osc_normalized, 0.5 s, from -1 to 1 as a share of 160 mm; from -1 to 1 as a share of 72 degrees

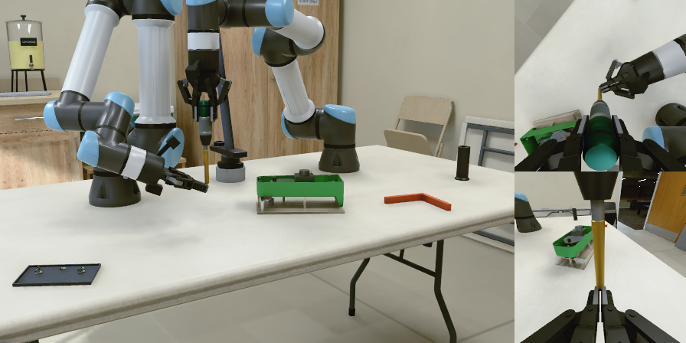R 411 -313 106, 25 89 -39, 96 -27 0, 2. L 413 -290 290, 1 0 -100, -71 -71 0, 33. Camera 1699 -909 452, -84 50 -21, 51 86 0

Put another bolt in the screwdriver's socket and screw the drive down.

[-0.001, 0.002, -0.004, -0.002, -0.001, 0.000, 0.60, 0.001, 0.001, -0.002, 0.000, 0.000, 0.000, 0.45]
